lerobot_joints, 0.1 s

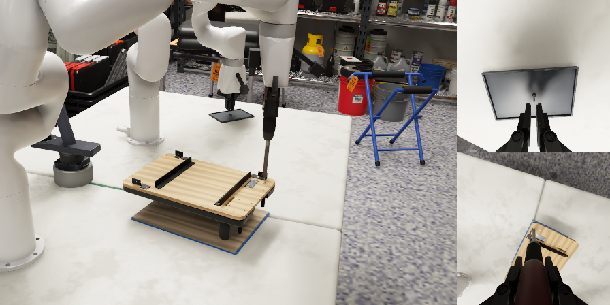R joints -12 28 63 86 -25 81 37, 515 -2 286, 0 0 -100, 26 -97 0, 33. L joints -39 5 -20 146 0 29 -104, 256 669 51, -3 2 -100, -71 -70 0, 8. Camera 670 -1010 610, -22 89 -40, 96 26 5
{"right_j1.pos": -11.9, "right_j2.pos": 28.4, "right_j3.pos": 63.0, "right_j4.pos": 85.6, "right_j5.pos": -25.4, "right_j6.pos": 81.3, "right_j7.pos": 37.1, "right_grip.pos": 38, "left_j1.pos": -39.3, "left_j2.pos": 5.0, "left_j3.pos": -19.8, "left_j4.pos": 145.5, "left_j5.pos": -0.4, "left_j6.pos": 29.3, "left_j7.pos": -103.9, "left_grip.pos": 9}

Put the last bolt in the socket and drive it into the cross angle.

{"right_j1.pos": -11.8, "right_j2.pos": 28.4, "right_j3.pos": 63.0, "right_j4.pos": 85.4, "right_j5.pos": -25.4, "right_j6.pos": 81.5, "right_j7.pos": 37.1, "right_grip.pos": 0, "left_j1.pos": -39.3, "left_j2.pos": 5.0, "left_j3.pos": -19.8, "left_j4.pos": 145.5, "left_j5.pos": -0.4, "left_j6.pos": 29.3, "left_j7.pos": -103.9, "left_grip.pos": 10}
